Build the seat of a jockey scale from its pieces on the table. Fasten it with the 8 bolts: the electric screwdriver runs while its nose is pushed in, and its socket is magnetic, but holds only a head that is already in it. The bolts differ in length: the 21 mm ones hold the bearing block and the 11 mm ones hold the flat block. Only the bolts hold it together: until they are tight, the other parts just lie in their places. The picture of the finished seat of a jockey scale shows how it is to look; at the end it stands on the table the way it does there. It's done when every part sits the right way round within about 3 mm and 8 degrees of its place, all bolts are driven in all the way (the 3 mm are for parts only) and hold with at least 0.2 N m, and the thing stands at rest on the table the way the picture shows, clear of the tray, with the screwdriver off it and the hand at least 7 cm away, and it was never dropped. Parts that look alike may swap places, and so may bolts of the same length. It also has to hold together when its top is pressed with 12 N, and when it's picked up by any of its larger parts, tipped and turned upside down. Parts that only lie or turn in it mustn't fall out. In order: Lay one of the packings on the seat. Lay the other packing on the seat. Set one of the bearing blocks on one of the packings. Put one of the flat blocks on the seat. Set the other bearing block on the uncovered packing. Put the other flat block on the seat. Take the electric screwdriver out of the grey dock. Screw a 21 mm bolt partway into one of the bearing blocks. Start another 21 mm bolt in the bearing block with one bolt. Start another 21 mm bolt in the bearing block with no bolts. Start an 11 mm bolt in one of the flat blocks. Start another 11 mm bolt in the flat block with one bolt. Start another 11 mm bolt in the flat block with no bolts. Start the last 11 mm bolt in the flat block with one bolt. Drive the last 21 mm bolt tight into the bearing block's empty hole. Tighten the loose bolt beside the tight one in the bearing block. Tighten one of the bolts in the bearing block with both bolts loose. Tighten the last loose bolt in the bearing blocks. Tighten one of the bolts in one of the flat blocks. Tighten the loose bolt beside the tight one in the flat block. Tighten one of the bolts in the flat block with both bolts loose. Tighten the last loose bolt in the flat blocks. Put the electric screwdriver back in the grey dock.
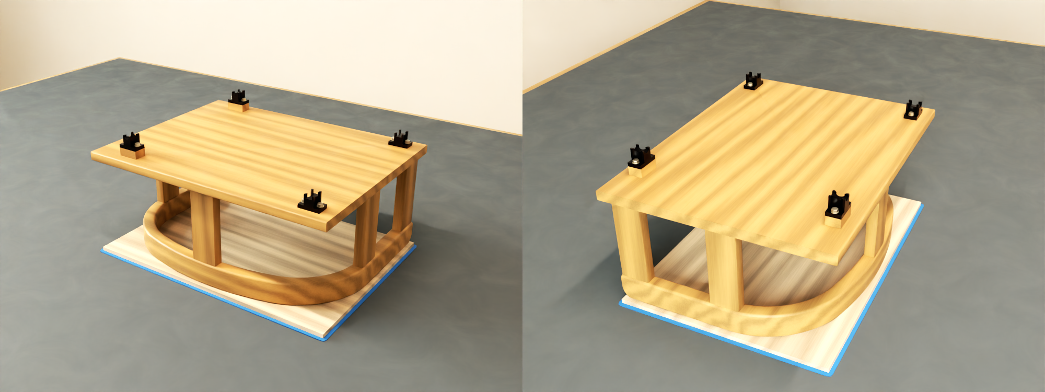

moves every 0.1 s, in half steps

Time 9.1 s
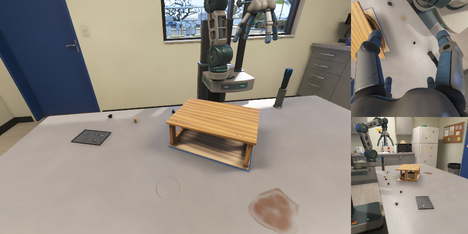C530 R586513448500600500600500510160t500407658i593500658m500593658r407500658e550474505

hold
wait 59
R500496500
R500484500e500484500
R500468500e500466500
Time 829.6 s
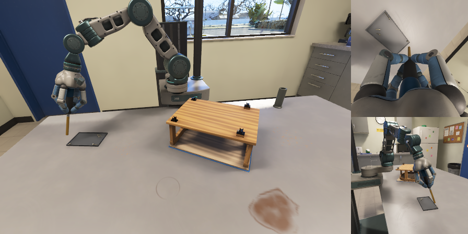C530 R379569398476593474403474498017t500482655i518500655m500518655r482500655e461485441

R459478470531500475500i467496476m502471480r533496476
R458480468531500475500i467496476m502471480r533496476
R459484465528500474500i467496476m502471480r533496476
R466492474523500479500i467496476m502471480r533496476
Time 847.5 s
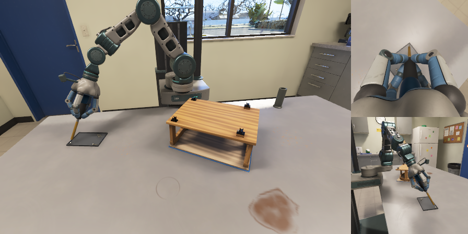C530 R389579403461582459486539591016t500482654i518500655m500518655r482500655e469484445

R527528532469502525500t501519489i467496476m503471480r532496477e517508541
R525532532470500527500t501519489i467496476m503471480r532496477
R527534532470500527500t501519489i467496476m503471480r532496477
R524536529471500524500t501519489i467496476m503471480r532496477
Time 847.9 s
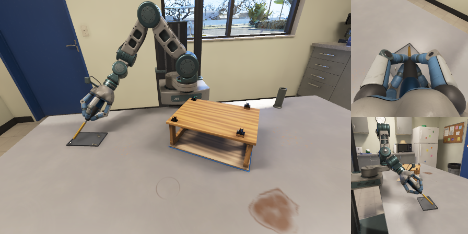C530 R394585409446562443477555580016t500482654i518500655m500518655r482500655e469487454

R521540523471500524500t501519489i467496476m503471480r532496477
R513534517477500521500t501519489i467496476m503471480r532496477
R505522511485500512500t501519489i467496476m503471480r532496477e458550536
R502512506493500506500t501519489i467496476m503471480r532496477
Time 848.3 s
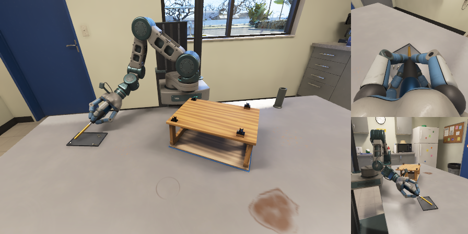C530 R396591412439546435470562572016t500482654i518500655m500518655r482500655e459500465

R501506502t501519489i467496476m503471480r532496477
Rt501519489i467496476m503471480r532496477
Rt501519489i467496476m503471480r532496477
Rt501519489i467496476m503471480r532496477
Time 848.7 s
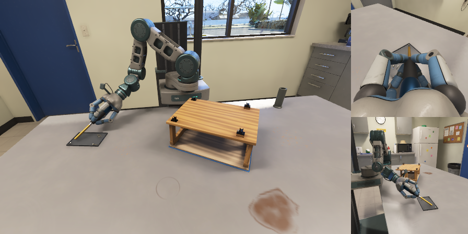C530 R397592412439545435470563572016t500482654i518500655m500518655r482500655e458501465

Rt501519489i467496476m503471480r532496477
Rt501519489i467496476m503471480r532496477
Rt501519489i467496476m503471480r532496477
Rt501519489i467496476m503471480r532496477
Rt501519489i467496476m503471480r532496477
Rt501519489i467496476m503471480r532496477
Rt501519489i467496476m503471480r532496477
Rt501519489i467496476m503471480r532496477
Rt501519489i467496476m503471480r532496477
Rt501519489i467496476m503471480r532496477
Rt501519489i467496476m503471480r532496477
Rt501519489i467496476m503471480r532496477
Rt501519489i467496476m503471480r532496477
Rt501519489i467496476m503471480r532496477
Rt501519489i467496476m503471480r532496477
Rt501519489i467496476m503471480r532496477
Rt501519489i467496476m503471480r532496477
Rt501519489i467496476m503471480r532496477
Rt501519489i467496476m503471480r532496477
Rt501519489i467496476m503471480r532496477
Rt501519489i467496476m503471480r532496477
Rt501519489i467496476m503471480r532496477
Rt501519489i467496476m503471480r532496477
Rt501519489i467496476m503471480r532496477
Rt501519489i467496476m503471480r532496477
Rt501519489i467496476m503471480r532496477
Rt501519489i467496476m503471480r532496477
Rt501519489i467496476m503471480r532496477
Rt501519489i467496476m503471480r532496477
Rt501519489i467496476m503471480r532496477
Rt501519489i467496476m503471480r532496477
Rt501519489i467496475m503471480r532496477
Rt501519489i467496475m503471480r532496477
Rt501519489i467496476m503471480r532496477
Rt501519489i467496476m503471480r532496477
Rt501519489i467496476m503471480r532496477
Rt501519489i467496476m503471480r532496477
R499500498t501519489i467496476m503471480r532496477
R497500497t501519489i467496476m503471480r532496477
R495502495t501519489i467496476m503471480r532496477
R494504493t501519489i467496476m503471480r532496477
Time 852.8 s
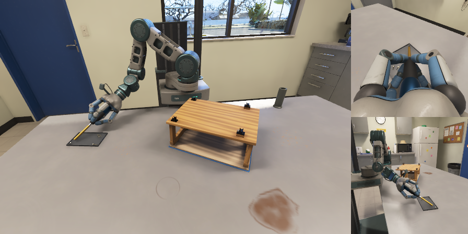C530 R396592411439545435470563572016t500482654i518500655m500518655r482500655e458502465

R494504493t501519489i467496476m503471480r532496477
R494502493t501519489i467496476m503471480r532496477
R496502495t501519489i467496476m503471480r532496477
R497502497t501519489i467496476m503471480r532496477
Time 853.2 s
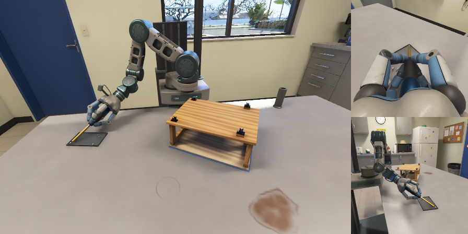C530 R395593410439545435469562572016t500482654i518500655m500518655r482500655e456502464

Rt501519489i467496476m503471480r532496477
Rt501519489i467496476m503471480r532496477
Rt501519489i467496475m503471480r532496477
Rt501519489i467496475m503471480r532496477
Rt501519489i467496476m503471480r532496477
Rt501519489i467496476m503471480r532496477
R499500498t501519489i467496476m503471480r532496477
R497502497t501519489i467496475m503471480r532496477
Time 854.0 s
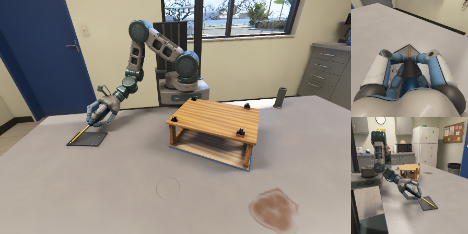C530 R394593409439545435470563572016t500482654i518500655m500518655r482500655e456503463

R495502495t501519489i467496475m503471480r532496477
R495502495t501519489i467496475m503471480r532496477
Rt501519489i467496476m503471480r532496477
R497500497i467496475m503471479r532496477
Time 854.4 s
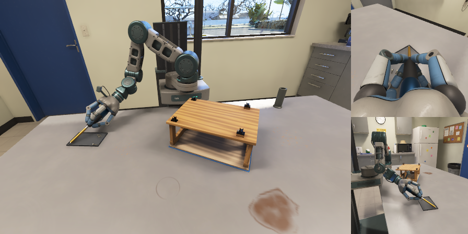C530 R393594408439545435469563572016t500482654i518500655m500518655r482500655e455503463

R496500495i467496475m503471479r532496477
R496500495t501519489i467496475m503471480r532496477
R496502495t501519489i467496476m503471480r532496477
R496502493t501519489i467496476m503471480r532496477
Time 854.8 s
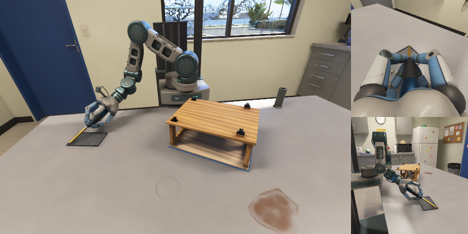C530 R393594407439545435469563572016t500482654i518500655m500518655r482500655e455503462

Rt501519489i467496476m503471480r532496477
Rt501519489i467496476m503471480r532496477
Rt501519489i467496476m503471480r532496477
Rt501519489i467496476m503471480r532496477
Rt501519489i467496476m503471480r532496477
R497502497505496503500t501519489i467496476m503471480r532496477
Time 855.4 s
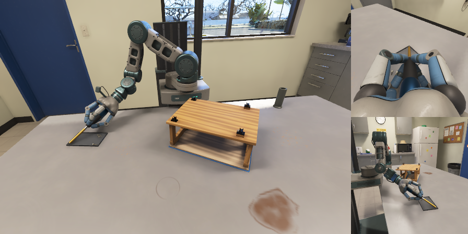C530 R393594407439545435469562572016t500483654i518500655m500518655r482500655e455503462

R497502497514490513500t501519489i467496476m503471480r532496477
R499502496522484521500t501519489i467496476m503471480r532496477
R499502496525482524500i467496475m503471479r532496477
R499502496523482525500i467496475m503471479r532496477
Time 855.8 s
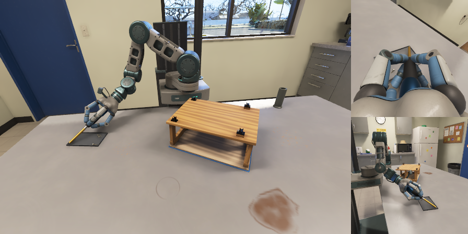C530 R392593407439545435452545576016t500483654i518500655m500518655r482500655e456504462

R499504496523484525500i467496475m503471479r532496477
R499502496523484525500t501519489i467496476m503471480r532496477
R499502496525482524500i467496475m503471480r532496477e497500497
R499502496525482524500i467496475m503471480r532496477
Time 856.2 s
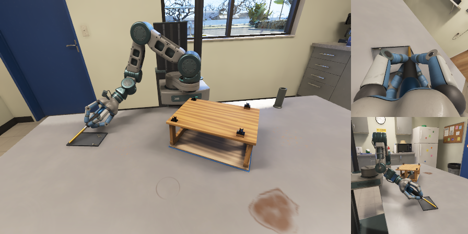C530 R392594407438544435437522575016t500483654i518500655m500518655r482500655e457504462

R498504494525482524500i467496475m503471479r532496477
R499502496523482525500t501519489i467496476m503471480r532496478e496502499
R499502496523482525500t501519489i467496476m503471480r532496478
R499502496525482524500i467496475m503471480r532496477e496502499
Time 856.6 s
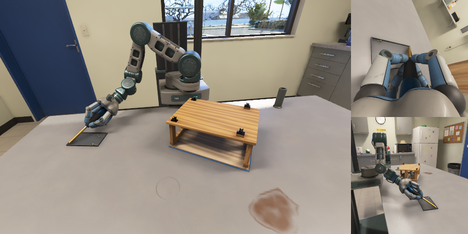C530 R392594407438543435426496567016t500483654i518500655m500518655r482500655e457505462

R499502496525482524500i467496475m503471480r532496477
R496504495523484525500i467496475m503471479r532496477e497502497
R499502496523484525500t501519489i467496476m503471480r532496478
R499502496525482524500i467496475m503471480r532496477e493500498
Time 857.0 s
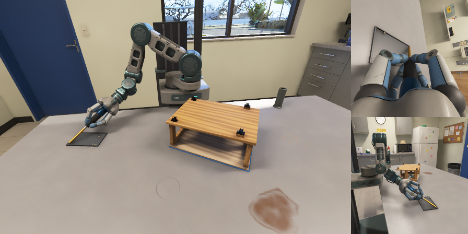C530 R392594407437542435422471555016t500483654i518500655m500518655r482500655e457506462

R499502496525482524500i467496475m503471480r532496477
R497504497523482525500i467496475m503471479r532496477
R499502498523482525500t501519489i467496476m503471480r532496478e498504499
R499502496525482524500i467496475m503471480r532496477
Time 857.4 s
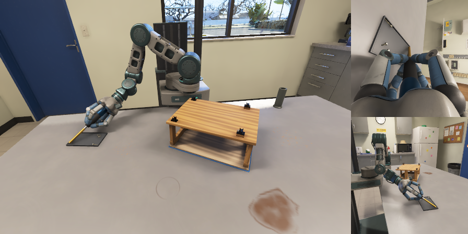C530 R392594407438542434424448539016t500483654i518500655m500518655r482500655e457506462

R496502495525484524500i467496475m503471480r532496477e498500499
R499500496520486519500i467496475m503471479r532496477
R496502495511492509500t501519488i467496475m503471480r532496477e489498497
R496500495t501519488i467496475m503471480r532496477
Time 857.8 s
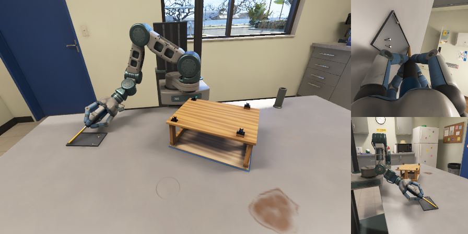C530 R392594407438542434428435526016t500483654i518500655m500518655r482500655e456506462

R499498496t501519489i467496476m503471480r532496478
R499496496t501519489i467496476m503471480r532496478
R497496497t501519489i467496475m503471480r532496477
R497496497t501519489i467496476m503471480r532496477
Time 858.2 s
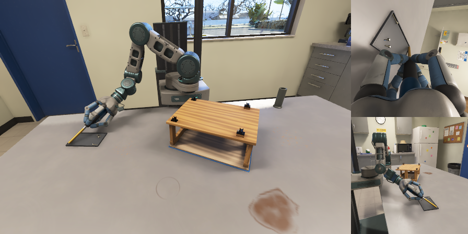C530 R392593407438543434428436526016t500483654i518500655m500518655r482500655e456505462

R499496498t501519489i467496476m503471480r532496477
R500496500t501519489i467496476m503471480r532496477
R502494501t501519489i467496476m503471480r532496477
R506494507t501519489i467496476m503471480r532496477
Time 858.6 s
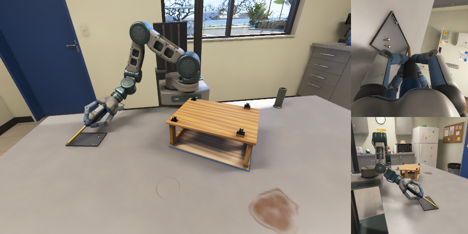C530 R393592407438543434428436526016t500483654i518500655m500518655r482500655e457504462

R509494510t501519489i467496476m503471480r532496478
R508490508502500499500t501519489i467496476m503471480r532496478
R505484503505500496500i467496475m503471479r532496477
R499474498512498491500t501519489i467496476m503471480r532496477
